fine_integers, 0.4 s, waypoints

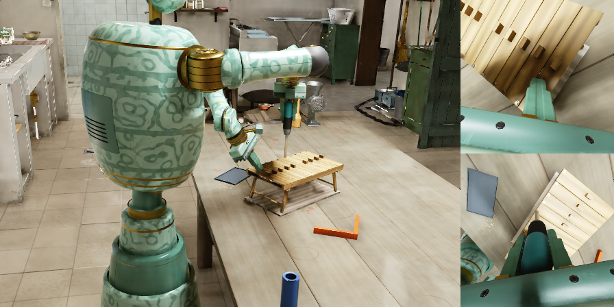R 512 -140 1030, 0 0 -100, 71 -71 0, 31. L 336 -176 892, 50 -29 -82, -85 -32 -41, 0. Base. Camera -816 -1275 1507, 64 69 -34, 74 -67 2
51188,-14036,102988,29019,12012,76,3087,33615,-17640,89151,-23139,17766,-9201,0,0,0,0

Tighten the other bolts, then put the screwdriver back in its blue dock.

51212,-14055,102488,29026,12025,84,0,33656,-17568,88959,-23168,17786,-9128,192,1,0,0
